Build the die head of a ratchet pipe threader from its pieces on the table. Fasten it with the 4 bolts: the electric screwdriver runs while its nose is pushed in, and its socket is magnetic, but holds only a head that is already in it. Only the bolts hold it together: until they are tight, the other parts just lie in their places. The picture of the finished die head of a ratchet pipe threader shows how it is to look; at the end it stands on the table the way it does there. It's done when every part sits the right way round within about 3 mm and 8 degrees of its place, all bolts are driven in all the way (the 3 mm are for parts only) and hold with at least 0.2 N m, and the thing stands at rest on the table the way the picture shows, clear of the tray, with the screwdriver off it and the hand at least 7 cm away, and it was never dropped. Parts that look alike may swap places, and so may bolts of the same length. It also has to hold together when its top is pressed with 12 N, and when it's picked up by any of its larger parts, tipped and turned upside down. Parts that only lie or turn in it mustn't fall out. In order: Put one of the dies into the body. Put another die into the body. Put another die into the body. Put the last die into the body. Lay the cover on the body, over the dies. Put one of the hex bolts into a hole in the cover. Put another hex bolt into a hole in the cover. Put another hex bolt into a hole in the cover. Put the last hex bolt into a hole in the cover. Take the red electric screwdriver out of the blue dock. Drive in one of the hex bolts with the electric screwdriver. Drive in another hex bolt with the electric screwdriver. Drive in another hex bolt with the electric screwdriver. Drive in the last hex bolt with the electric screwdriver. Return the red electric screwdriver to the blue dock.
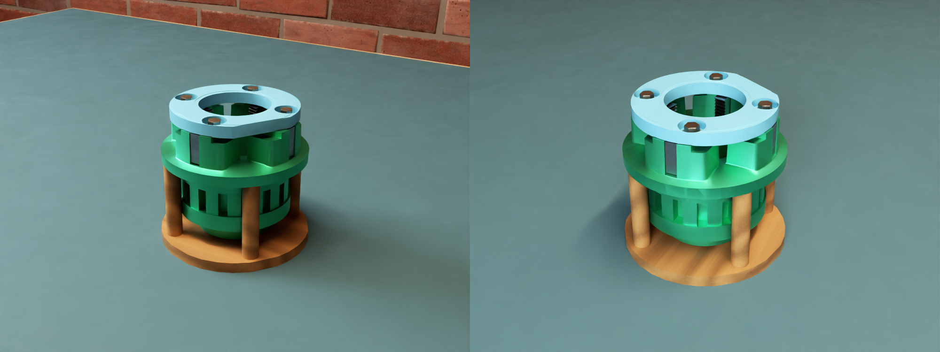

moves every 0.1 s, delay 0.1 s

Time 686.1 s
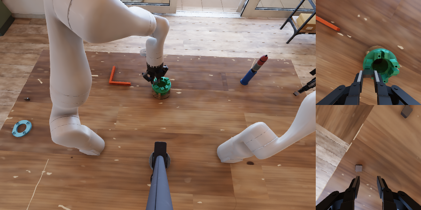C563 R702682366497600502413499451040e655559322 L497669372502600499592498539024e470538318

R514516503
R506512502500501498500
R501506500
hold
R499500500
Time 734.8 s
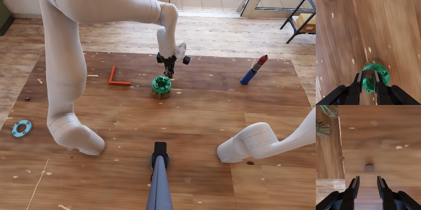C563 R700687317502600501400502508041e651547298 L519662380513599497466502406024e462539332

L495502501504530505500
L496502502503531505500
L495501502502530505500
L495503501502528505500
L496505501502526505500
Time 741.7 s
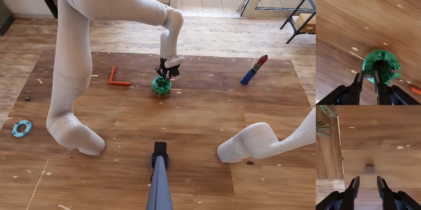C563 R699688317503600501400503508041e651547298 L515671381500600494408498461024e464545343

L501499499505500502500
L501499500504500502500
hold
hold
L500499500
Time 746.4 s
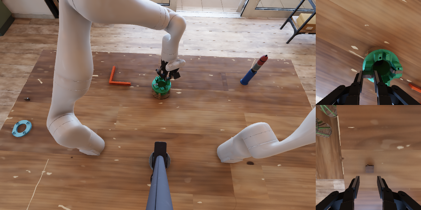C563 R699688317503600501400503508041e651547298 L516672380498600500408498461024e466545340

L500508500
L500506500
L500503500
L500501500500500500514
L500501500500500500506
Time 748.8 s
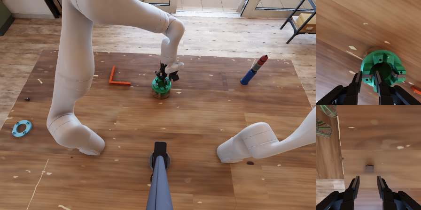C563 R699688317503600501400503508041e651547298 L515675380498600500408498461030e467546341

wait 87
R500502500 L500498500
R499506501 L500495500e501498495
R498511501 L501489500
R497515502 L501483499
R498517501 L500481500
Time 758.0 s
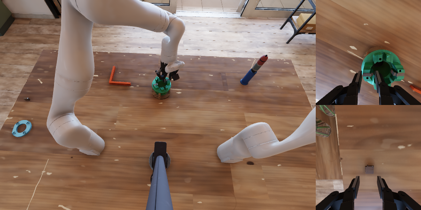C563 R699690317503600501400503508041e652549299 L515673380498600500408498461030e467545339

R498516501 L500485500
R500512500 L500491501
R499509500 L500496500
R500506499
hold
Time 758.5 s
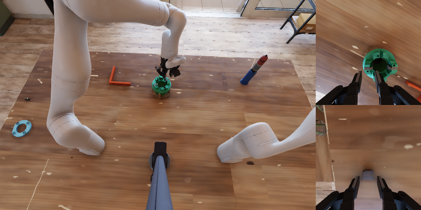C563 R698697318503600501400503508041e656552300 L515667380498600500408498461030e464543337

hold
R500499500500500500474
hold
hold
hold
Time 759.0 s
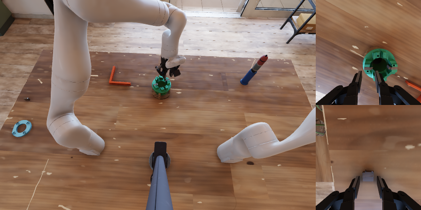C563 R698698318503600501400503508031e657552300 L515666380498600500408498461030e464543337

hold
hold
hold
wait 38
R500496500
R500491500
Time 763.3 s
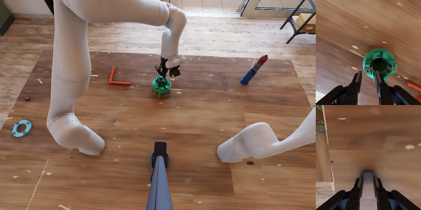C563 R698698318503600501400503508023e657552300 L515667380498600500408498461030e465543337

R499482501
R495475503500501501500
R485475506500504503500
R474480510500508505500
R462487513499511508500
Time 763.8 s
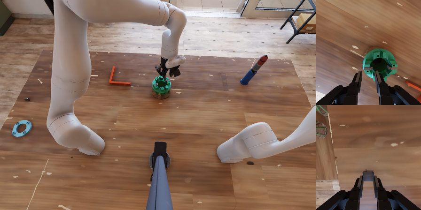C563 R694687319500600501401500512023e650547299 L515667380498600500408498461030e465543337

R455491515499512509500
R451493516499513510500
R450492516499514510500
R449491516498514510500
R449492516497514510500
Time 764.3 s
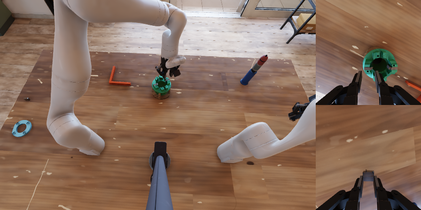C563 R670682328484599501408485535023e642542304 L515667380498600500408498461030e465543337

R449492517497513510500
R449494518497513510500
R449494518497513510500
R451492518496513510500
R452491518496513510500
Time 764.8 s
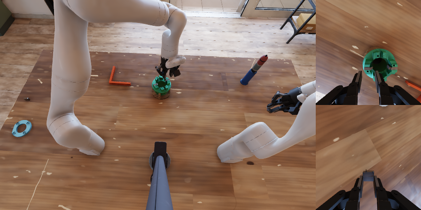C563 R642678338468595501423473558023e634539309 L515667380498600500408498461030e465543337

R451491518495513510500
R450492517495513510500
R449492517494512510500 L500500500500500500508
R450492517494512510500 L501498499500497499500
R450492516493512511500 L502495499500493497500
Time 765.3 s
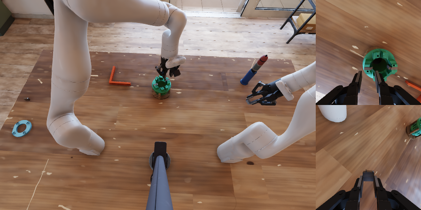C563 R616674348452588501444468577023e628537314 L515667380498600500408498461030e465543337

R450492515493512511500 L505490498499487494500
R450491515493511510500 L507486498497480491500
R451490516493511510500 L510482497496476489500
R450490517492511510500 L510482497495474488500
R450491517491511510500 L510482496494473488500
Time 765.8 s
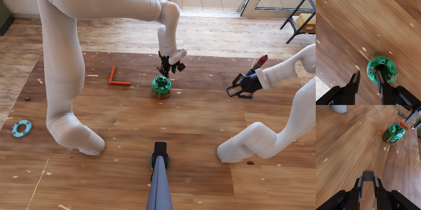C563 R590669356437577502468472590023e624537320 L519660379513599497426508433038e459539335

R451493517491510510500e499506514 L510482496493474488500
R452493517492510510500 L511481496492474487500
R451493516491510511500 L510481497490474488500
R450493516490510511500 L510482498489476488500
R451493516490509510500 L511485498490478489500e490495495
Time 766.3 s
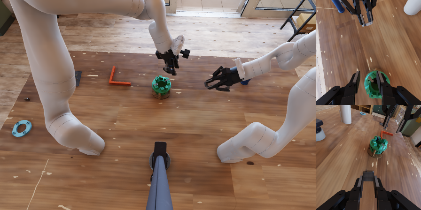C563 R563665366424565502490485598023e622540329 L524650377536593495468507405038e450534330

R452492516491508510500 L511492498491483491500
R455491516491508509500 L512500497494489494500
R463493514492507508500 L509507498497494497500
R475496511495505506500 L507508497
R487499506498503503500 L504507499
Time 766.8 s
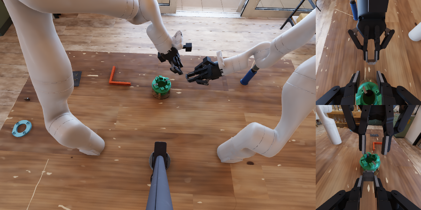C563 R540662373415552503504501600023e618545340 L529649376548588494491498400038e447533330

R496500503499501501500
hold
hold
hold
hold
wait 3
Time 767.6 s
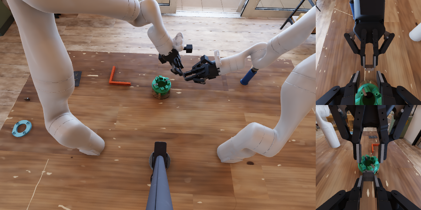C563 R538661374414551503505503600023e618547342 L530650376548588494491498400038e448534331

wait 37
L501502499
L503505498
L505509497499500500500
L506510497
L506510498
L506509498
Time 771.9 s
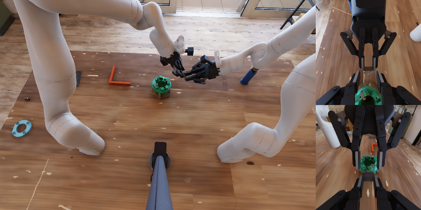C563 R538661374414551503505503600023e618547342 L532654375548588493491497400038e450535333

L504507499
L503504500
L502502500
hold
L500500500
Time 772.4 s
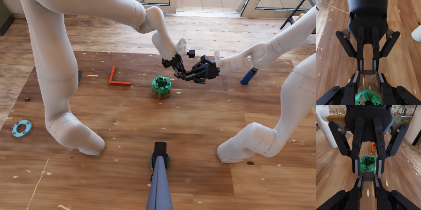C563 R538661374414551503505503600023e618547342 L534656375548588493491497400038e452536334

L499500501500500500477
hold
L500500500
hold
hold
hold
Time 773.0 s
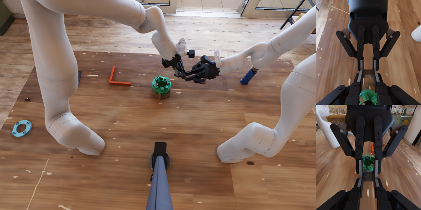C563 R538662374414551503505503600023e618547342 L534656375548588493491497400024e452536335

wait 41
R499500500500500500517
hold
hold
R500500500
R501499500
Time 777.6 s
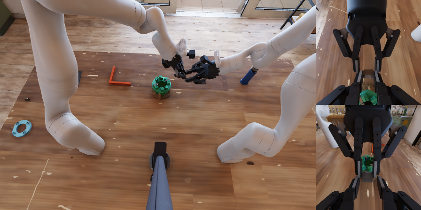C563 R538661374414551503505503600040e618547342 L534656374548588493491497400024e452536334

R505497500
R510495500
R516492499
R520489499 L499500501500499500500
R518490500 L494501502499497503500
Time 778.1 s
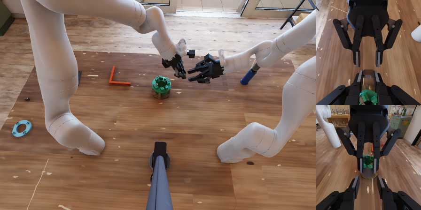C563 R543659374414551503505503600040e619545339 L534656375548588493491497400024e452536334

R512493499 L487502504498494507500
R506497499 L477505508497490512500e518500484
L468508511496487516500e527503480
L464508513497485518500
L464509513497485519500
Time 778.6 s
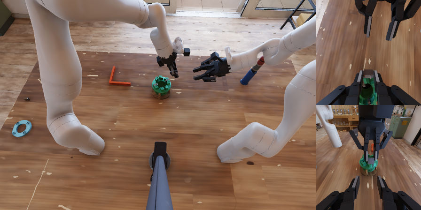C563 R548656374414551503505503600040e619543336 L522659379532595495509492401024e458536329

L464510512498485519500
L463511512499485519500
R500499500 L468512511500487516500
L478515508500490511500e522512500
L489515504500495507500
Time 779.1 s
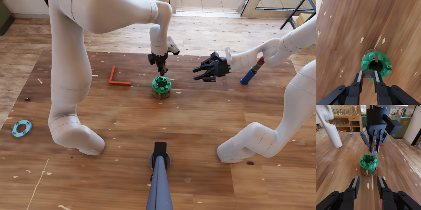C563 R548656374414551503505503600040e620543336 L504664385504600498536497407024e468540326

L496512501
L499507501
hold
L499501499500499500500
hold
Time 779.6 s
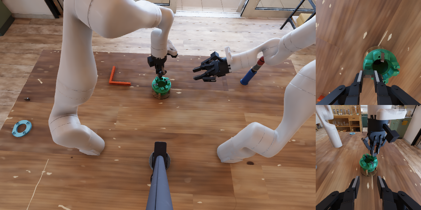C563 R548656374414551503505503600040e619543336 L502669385499600498539498408024e474543327

hold
hold
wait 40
L500502500502500497500
L500503500503500495500
L500502501503500496500
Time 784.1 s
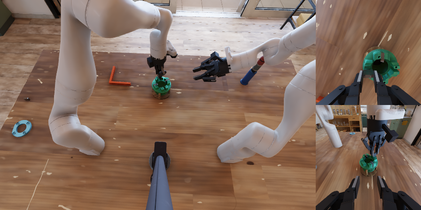C563 R548656374414551503505503600040e619543336 L502669385502600499539499408024e473543327

L500501501501500498500
hold
L499501499
L499501499
hold
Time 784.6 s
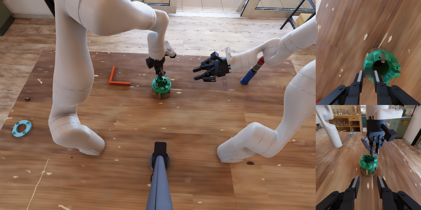C563 R548656374414551503505503600040e619543336 L502670385505600501539499408024e471541326

L499501499
hold
L499502500499500501500
L500502500499500502500
L500501501498500504500
L500500500498500504500
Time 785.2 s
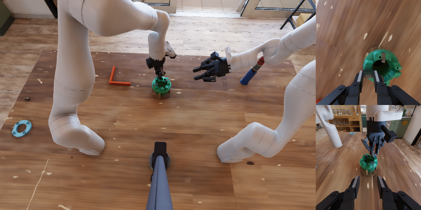C563 R548656374414551503505503600040e619543336 L502670385502600500539499408024e471542327

L500500500
hold
hold
hold
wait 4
L500500500499500501500
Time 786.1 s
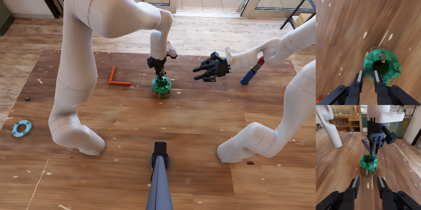C563 R548656374414551503505503600040e619543336 L502670385500600498539499408024e474543327

hold
hold
hold
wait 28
L499501500
L499503500
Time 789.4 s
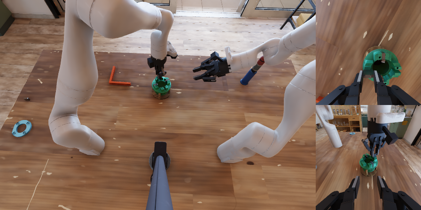C563 R548656374414551503505503600040e619543336 L502670385499600498539498408024e474544328

L500506500
L500509499500500500500
L500509499
L500508499
L500507499
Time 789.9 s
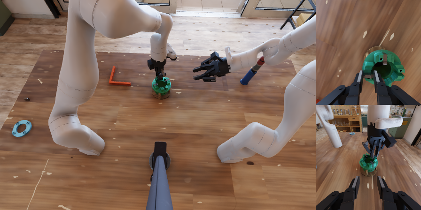C563 R548656374414551503505503600040e619543336 L502674385499600498539498408024e475545329

hold
L499501500500500500514
L499500500500500500506
hold
L500500500
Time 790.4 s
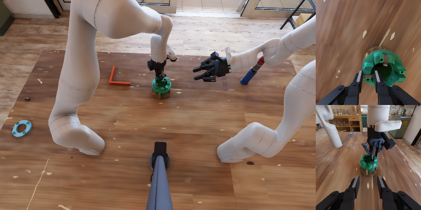C563 R548656374414551503505503600040e619543336 L502675385499600498539498408031e475545329

hold
L502500499
hold
L501500498
L501500497
